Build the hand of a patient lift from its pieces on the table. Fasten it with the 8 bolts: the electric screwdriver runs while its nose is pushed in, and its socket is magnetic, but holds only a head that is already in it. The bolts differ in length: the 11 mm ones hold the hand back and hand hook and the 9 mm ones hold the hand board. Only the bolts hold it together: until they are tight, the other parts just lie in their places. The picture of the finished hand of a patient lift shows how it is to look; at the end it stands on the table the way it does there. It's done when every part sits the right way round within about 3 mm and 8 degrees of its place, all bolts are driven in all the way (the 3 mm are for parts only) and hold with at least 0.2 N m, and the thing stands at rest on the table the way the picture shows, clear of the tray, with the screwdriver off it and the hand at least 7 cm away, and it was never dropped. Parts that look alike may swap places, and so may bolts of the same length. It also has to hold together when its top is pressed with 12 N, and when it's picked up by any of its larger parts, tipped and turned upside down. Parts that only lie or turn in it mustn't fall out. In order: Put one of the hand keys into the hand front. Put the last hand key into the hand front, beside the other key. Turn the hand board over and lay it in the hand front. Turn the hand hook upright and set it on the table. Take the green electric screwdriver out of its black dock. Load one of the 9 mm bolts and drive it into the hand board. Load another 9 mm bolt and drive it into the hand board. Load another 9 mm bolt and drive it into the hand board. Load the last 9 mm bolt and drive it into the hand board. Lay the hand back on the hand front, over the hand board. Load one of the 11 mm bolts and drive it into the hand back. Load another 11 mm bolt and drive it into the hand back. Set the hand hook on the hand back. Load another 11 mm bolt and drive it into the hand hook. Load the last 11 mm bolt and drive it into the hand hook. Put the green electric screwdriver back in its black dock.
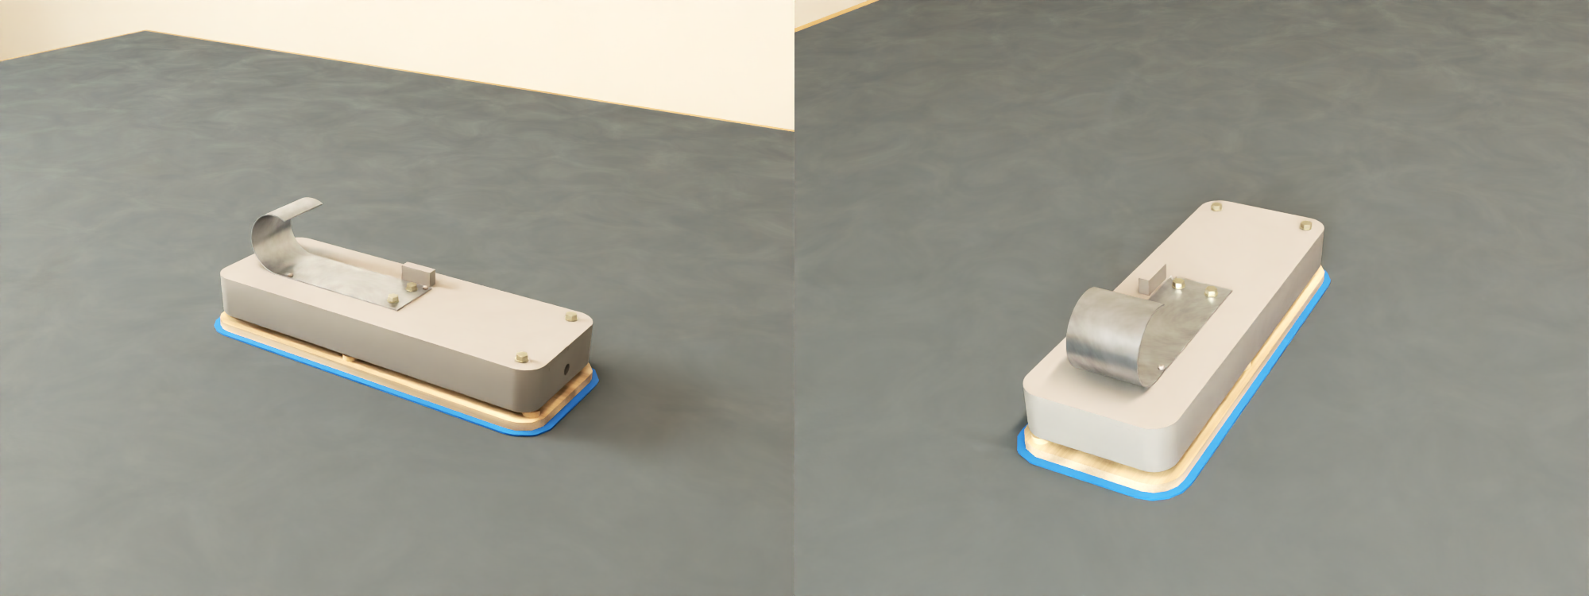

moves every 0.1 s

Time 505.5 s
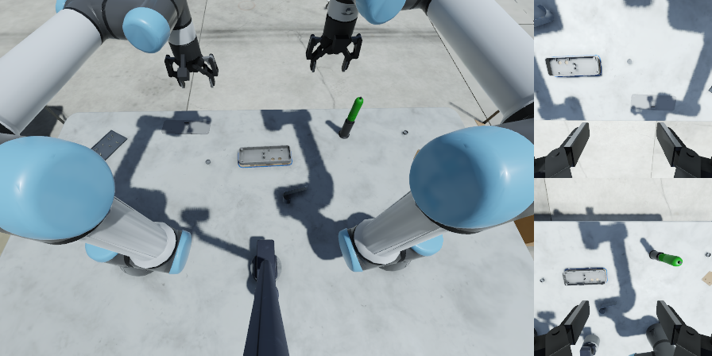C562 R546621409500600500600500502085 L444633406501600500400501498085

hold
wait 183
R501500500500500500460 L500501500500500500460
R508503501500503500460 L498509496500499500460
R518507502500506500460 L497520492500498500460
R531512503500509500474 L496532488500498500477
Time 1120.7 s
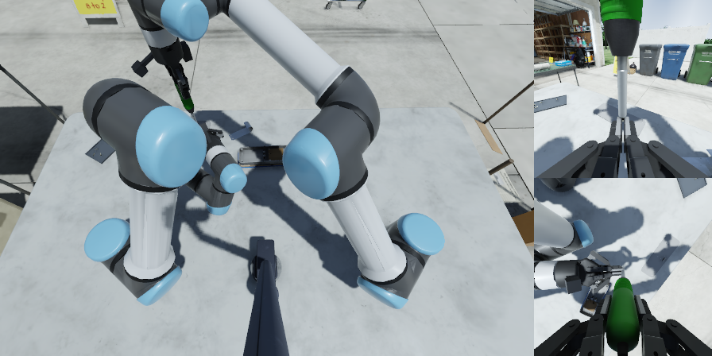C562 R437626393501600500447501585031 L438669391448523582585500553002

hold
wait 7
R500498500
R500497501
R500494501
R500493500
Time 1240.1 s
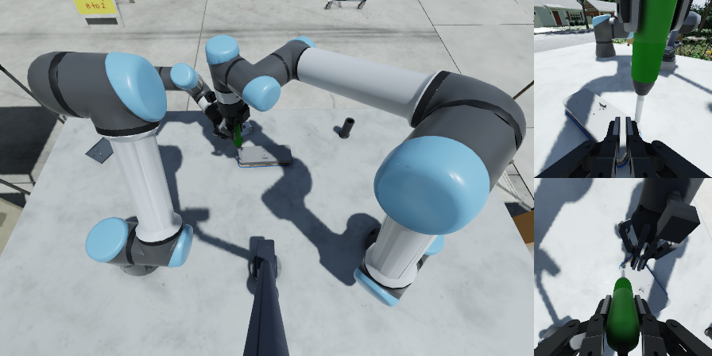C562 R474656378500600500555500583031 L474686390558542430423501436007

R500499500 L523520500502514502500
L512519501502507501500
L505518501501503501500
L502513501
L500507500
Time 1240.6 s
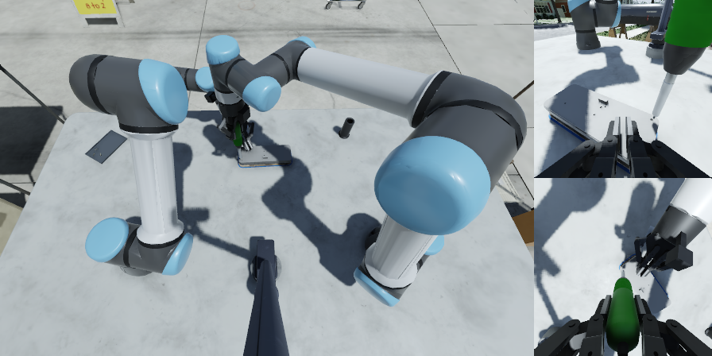C562 R474656378499600500556500583031 L481695390546545423414500449007

hold
hold
hold
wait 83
R500500500
R501501500
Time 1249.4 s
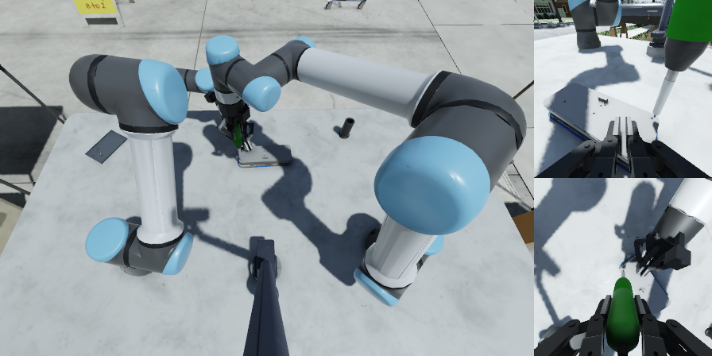C562 R474656378499600500556500583031 L481696390546546424414500448007

R501502500
R501502500
R500502500
R500502500
R500502500
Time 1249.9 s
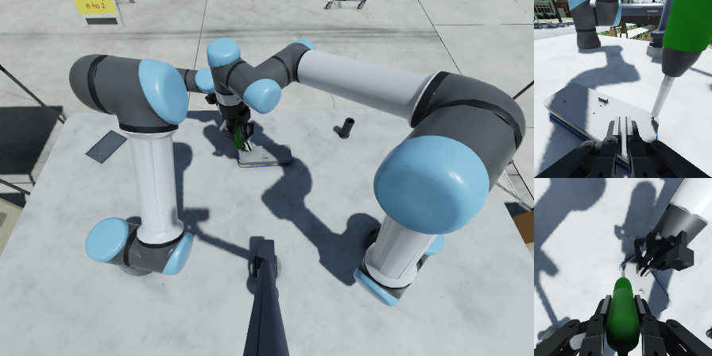C562 R474658378500600500556500583031 L481696390546546424414500448007

R499501500
R499501500
R500499500
hold
hold
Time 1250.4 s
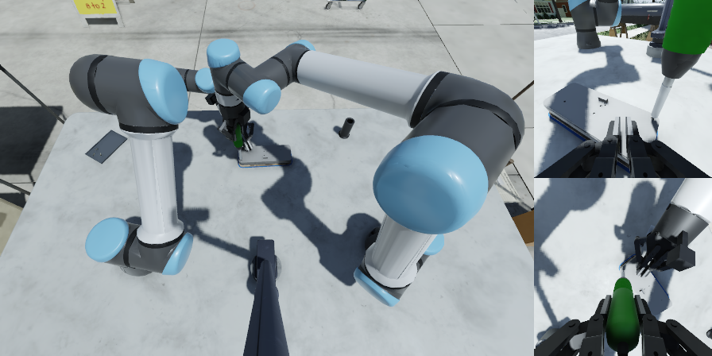C562 R474658378500600500556500583031 L481696390546546424414500448007

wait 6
R500498500
R500496500
R500498500
hold
R500502500
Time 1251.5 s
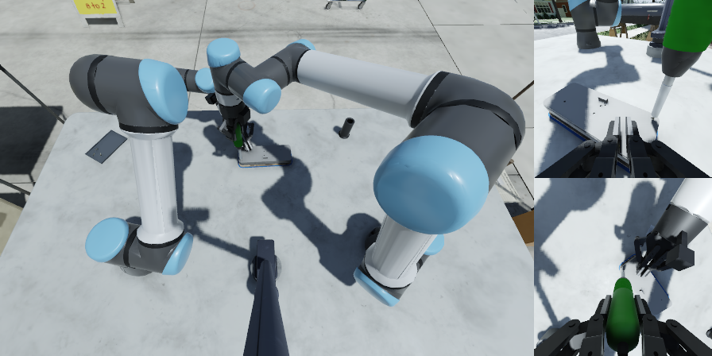C562 R474658378500600500556500583031 L481696390546546424414500448007

R501502500
R501502500
R500499500
hold
hold
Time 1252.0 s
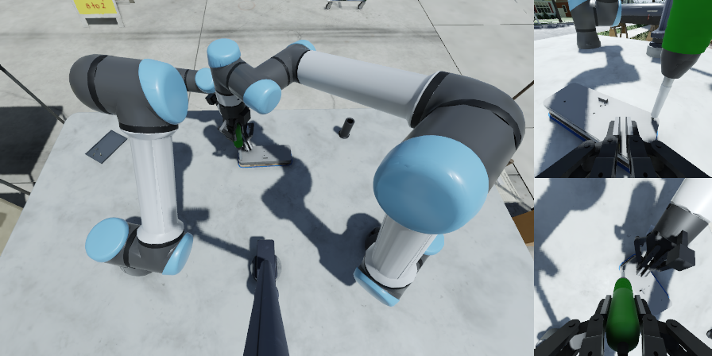C562 R474658378500600500556500583031 L481696390546546424414500448007

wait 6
R501498500
R501497500
hold
R500500500
R500501500
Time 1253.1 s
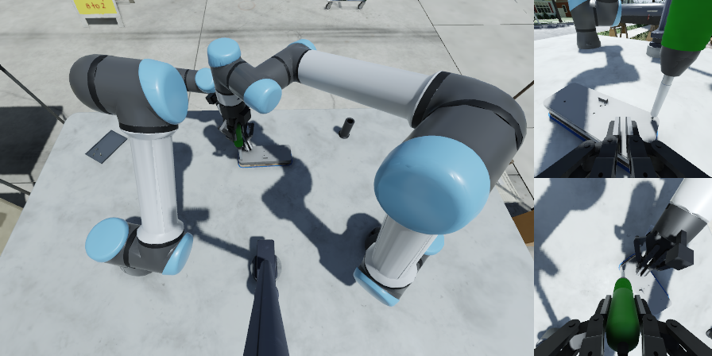C562 R474658378499600500556500583031 L481696390546546424414500448007

R501502500
R501502499
R500502499
R499502500
R499502500
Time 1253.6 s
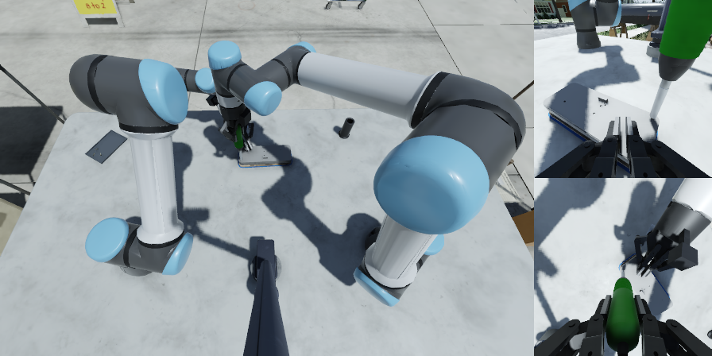C562 R474659378499600500556500583031 L481696390546546424414500448007

R499501500
R500499500
hold
hold
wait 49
R500500499
